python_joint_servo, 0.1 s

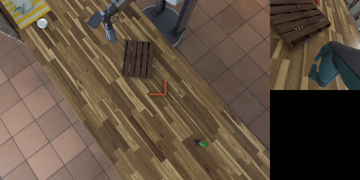R joints -1 79 112 25 -73 -67, 628 88 70, -17 -15 -97, 42 88 -21, 0, tips 18 35 104, 19 60 104, 7 36 86, -8 31 78, -19 32 70. Torso joints 663. Base. Camera 926 781 1434, -11 -17 -98, -79 61 -2
arm.servo_j([-0.023, 1.373, 0.112, 0.440, -1.271, -1.176])
arm.gripper.move(0.000)
arm.move_thumb(0.018, 0.035, 0.104)
arm.move_index(0.019, 0.060, 0.104)
arm.move_middle(0.007, 0.036, 0.086)
arm.move_ring(-0.008, 0.031, 0.078)
arm.move_little(-0.019, 0.032, 0.070)
torso.move(0.663)
base.move(0.000, 0.000, 0.000)

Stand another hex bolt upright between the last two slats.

arm.servo_j([0.041, 1.372, 0.129, 0.433, -1.410, -1.440])
arm.move_thumb(0.017, 0.035, 0.105)
arm.move_index(0.018, 0.060, 0.105)
arm.move_ring(-0.008, 0.031, 0.077)
arm.move_little(-0.018, 0.032, 0.071)
